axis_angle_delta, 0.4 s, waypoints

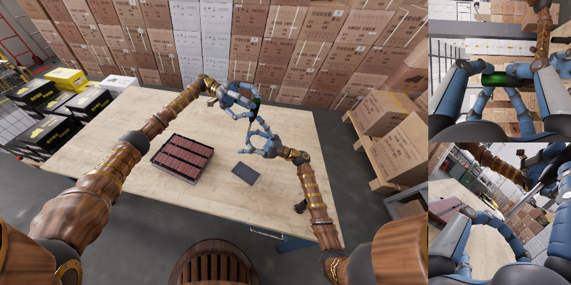R 629 -161 259, 34 92 19, 94 -35 0, 0, tips 0 -8 162, 133 0 167, 0 7 162, -136 0 166. L 631 -164 439, -64 -77 -2, -56 48 -68, 38, tips 0 30 176, 30 2 177, -1 -28 176, -28 -2 176. Base. Head 0 50. Camera 114 -2 835, 64 0 -77, 0 -100 0

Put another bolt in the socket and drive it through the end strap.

right position: 0.2 0.0 0.2; rotation: -0.95 0.30 -0.01 0.3; thumb: 0.0 0.0 -0.1; index: 0.1 0.0 0.0; middle: 0.0 -0.1 -0.1; ring: -0.3 0.0 -0.3
left position: 0.0 0.0 0.0; gripper: 2.4; thumb: -0.3 -2.1 -1.2; index: -3.0 -2.0 -1.9; middle: 1.9 3.1 -2.0; ring: 2.9 2.0 -1.9
base: 0.0 0.0 0.0
head: -0.2 0.1
